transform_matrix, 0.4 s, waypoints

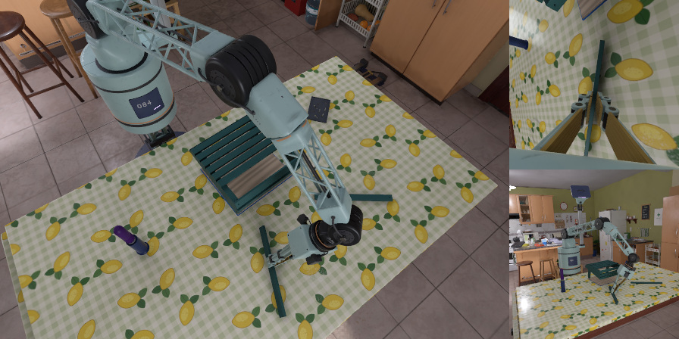R 939 66 33, -21 -48 -85, 33 78 -53, 9. Base. Camera 1074 -116 1050, -40 29 -87, 58 82 0
matrix: -0.919 0.331 -0.214 0.939 0.395 0.781 -0.484 0.066 0.007 -0.530 -0.848 0.033; gripper: 0.009
base: 0.000 0.000 0.000

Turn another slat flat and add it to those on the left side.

matrix: -0.921 0.327 -0.213 0.939 0.390 0.774 -0.499 0.066 0.002 -0.543 -0.840 0.033; gripper: 0.021
